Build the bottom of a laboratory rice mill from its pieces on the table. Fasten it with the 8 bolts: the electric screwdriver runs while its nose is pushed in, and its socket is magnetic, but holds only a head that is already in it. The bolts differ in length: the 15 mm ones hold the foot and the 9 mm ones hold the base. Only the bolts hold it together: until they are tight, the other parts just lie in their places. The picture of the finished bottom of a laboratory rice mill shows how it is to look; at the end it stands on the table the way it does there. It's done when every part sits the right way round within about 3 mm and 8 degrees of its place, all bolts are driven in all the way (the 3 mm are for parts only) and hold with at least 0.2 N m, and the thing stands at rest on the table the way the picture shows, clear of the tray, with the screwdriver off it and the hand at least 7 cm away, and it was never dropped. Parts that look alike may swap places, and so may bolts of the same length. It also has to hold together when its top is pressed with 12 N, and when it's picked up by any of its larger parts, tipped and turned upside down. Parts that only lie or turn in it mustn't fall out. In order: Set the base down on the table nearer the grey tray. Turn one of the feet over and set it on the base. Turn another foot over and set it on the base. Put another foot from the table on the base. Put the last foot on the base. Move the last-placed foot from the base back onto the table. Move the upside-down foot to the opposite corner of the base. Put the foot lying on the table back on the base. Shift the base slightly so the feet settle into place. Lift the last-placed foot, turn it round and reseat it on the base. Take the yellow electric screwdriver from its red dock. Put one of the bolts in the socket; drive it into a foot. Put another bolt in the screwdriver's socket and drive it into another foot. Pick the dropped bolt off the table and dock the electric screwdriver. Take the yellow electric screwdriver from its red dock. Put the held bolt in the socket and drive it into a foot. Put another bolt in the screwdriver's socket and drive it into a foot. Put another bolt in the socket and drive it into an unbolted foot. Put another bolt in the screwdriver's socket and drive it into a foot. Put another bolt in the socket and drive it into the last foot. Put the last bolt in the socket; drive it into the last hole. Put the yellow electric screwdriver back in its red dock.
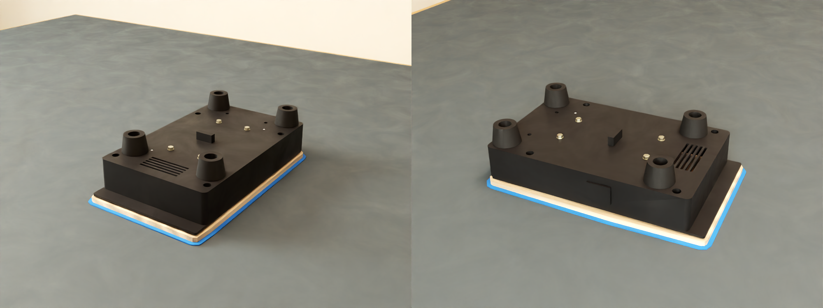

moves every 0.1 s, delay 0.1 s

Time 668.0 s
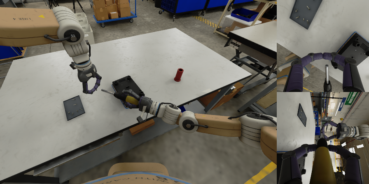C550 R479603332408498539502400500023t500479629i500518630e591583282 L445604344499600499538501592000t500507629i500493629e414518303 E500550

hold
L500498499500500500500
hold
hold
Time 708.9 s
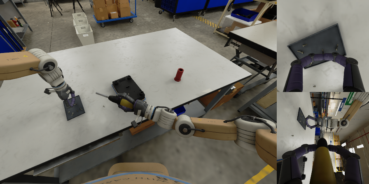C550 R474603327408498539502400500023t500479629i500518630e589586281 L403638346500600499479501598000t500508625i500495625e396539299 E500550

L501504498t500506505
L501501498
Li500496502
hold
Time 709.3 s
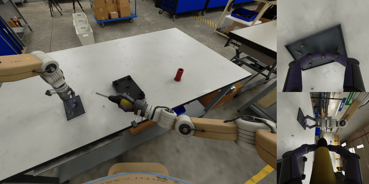C550 R474603327408498539502400500023t500479629i500518630e589586281 L403640346500600499476501597008t500513630i500488630e397541299 E500550

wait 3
L501499498
L501501498
L501501499
L501501499
L501501498
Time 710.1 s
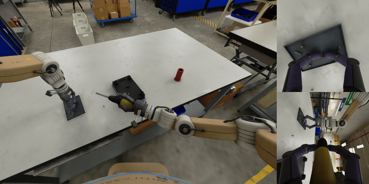C550 R474603327408498539502400500023t500479629i500518630e589586281 L403640346500600499476501597009t500513630i500488630e397542299 E500550

L500501498
L500501498
Lt500497500i500502500
Lt500498500i500502500
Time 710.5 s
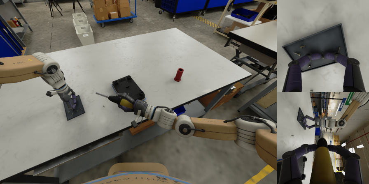C550 R474603327408498539502400500023t500479629i500518630e588586281 L403641346500600499476501597008t500513629i500488630e397543299 E500550

L501501498t500497499i500505498
Lt500496498i500506497
Lt500497499
Lt500498500
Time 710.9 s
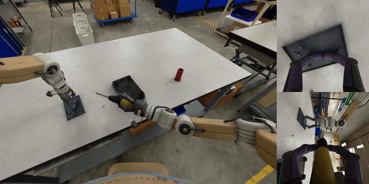C550 R474603327408498539502400500023t500479629i500518630e589586281 L403642346500600499476501597000t500508627i500493628e397543299 E500550

L501500498i500502500
Lt500498500
Li500503499
hold
L501501498i500504499
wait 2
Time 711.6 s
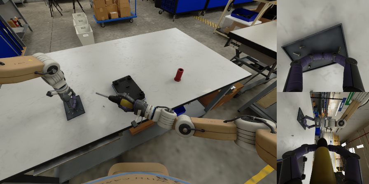C550 R474603327408498539502400500023t500479629i500518630e588586281 L403642346500600499476501597000t500508627i500493628e397543299 E500550

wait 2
Le502511500
L501500498t500495498i500508496
Lt500494498i500510495
L500497498t500493497
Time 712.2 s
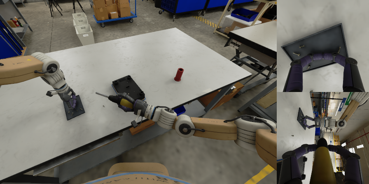C550 R474602327408498539502400500023t500479629i500518630e589585281 L403641346500600499476501597000t500508628i500493628e397544299 E500550

L500495497i500511494
L501492497t500492496i500513493
L501488498t500492495i500514491
L501485498t500491494i500515490
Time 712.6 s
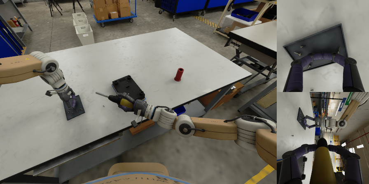C550 R474602327408498539502400500023t500479629i500518630e589585281 L403640346500600499476501597000t500507628i500493629e396543298 E500550

L501484499
L501487499t500490494i500516489
Lt500490493i500517488
hold
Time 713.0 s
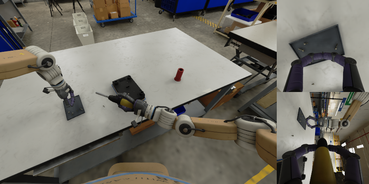C550 R474602327408498539502400500023t500479629i500518630e589585281 L403634346500600499476501597000t500507629i500493629e395540298 E500550

hold
Li500517487
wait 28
Li500518487
hold
hold
hold
hold
hold
hold
hold
hold
hold
hold
Li500518486
hold
hold
hold
hold
hold
hold
hold
hold
hold
hold
hold
R500498499
R497498501 L501495498
R493498503 L501492499
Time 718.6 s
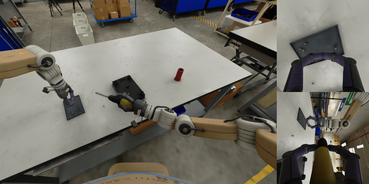C550 R474602327408498539502400500023t500479629i500518630e589585281 L403634346500600499476501597000t500507629i500494630e395540298 E500550

R489498504 L502488499500501500500t500490494
R486498505 L505483498500503500500
R485498505 L511477497500506500500
R485498504 L518473496500511500500
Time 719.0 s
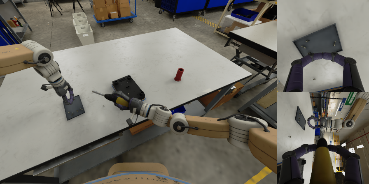C550 R468602330408498539502400500023t500479629i500518630e584586282 L405629346500600499479501598000t500507629i500494630e394537298 E500550

R488498503e485497505 L525470496500516500500
R492498503 L530469496500520500500e513476505
R496498502e492498502 L532470496499521500500
R497497501 L532469497499522500500e519477506
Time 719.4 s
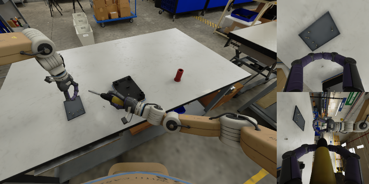C550 R463604332408498539502400499023t500479629i500518630e578587284 L415619345500600500504500600000t500507629i500493630e395531298 E500550

L528472497499520500500e520475504
L525471499500518500500
R501499498 L518480498500513500500
L512487499500508500500
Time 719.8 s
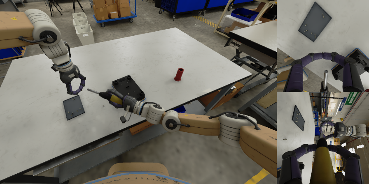C550 R463602332408498539502400500023t500479629i500518630e577586284 L426605345500600499532501595000t500507629i500494630e401519299 E500550

L506493498
hold
hold
L501499499
hold
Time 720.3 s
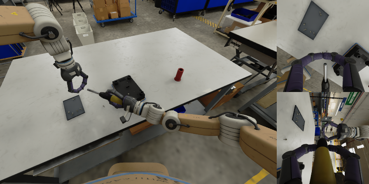C550 R463602332408498539502400500023t500479629i500518630e577586284 L429603345500600499536501593000t500507629i500494630e404516300 E500550

hold
hold
hold
hold
hold
hold
hold
hold
hold
hold
hold
Ri500471480
hold
hold
hold
hold
hold
Li500518485
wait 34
Lt500491495
hold
hold
hold
hold
hold
hold
hold
hold
hold
hold
hold
hold
hold
Li500518484
R501498499499500501500 L501498498
R501498500498500501500 L502498498
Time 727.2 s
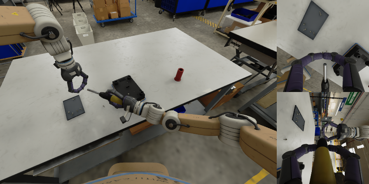C550 R463602332408498539502400500023t500479629i500518630e577586284 L429603345500600499536501593000t500507629i500494630e404517300 E500550

R501499501496499502500 L504498497
R501499501494498503500 L505499497
R501499501491498504500 L504499497
R501499501490498504500 L503499497
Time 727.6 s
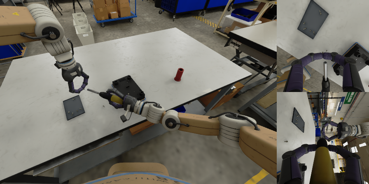C550 R463602333408498538505400506023t500479629i500518630e576586284 L430603344500600499536501593000t500507629i500494630e404517300 E500550

R501501501491499504500
R501500501492499504500
R501500500494499503500
R501499500496499502500
